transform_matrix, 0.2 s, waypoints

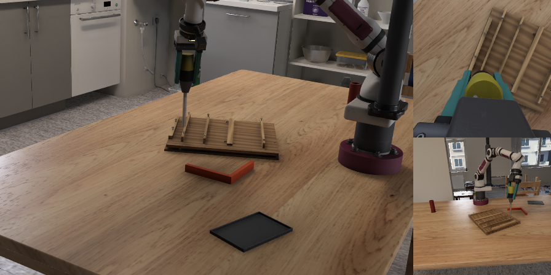R 487 197 194, 20 -22 -96, -73 -68 0, 38. Camera -309 1556 567, 44 -84 -32, -87 -49 6
matrix: 0.650 -0.734 0.198 0.487 -0.701 -0.679 -0.219 0.197 0.295 0.003 -0.955 0.194; gripper: 0.038

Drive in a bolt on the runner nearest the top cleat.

matrix: 0.650 -0.733 0.198 0.486 -0.700 -0.680 -0.218 0.199 0.295 0.003 -0.955 0.189; gripper: 0.028
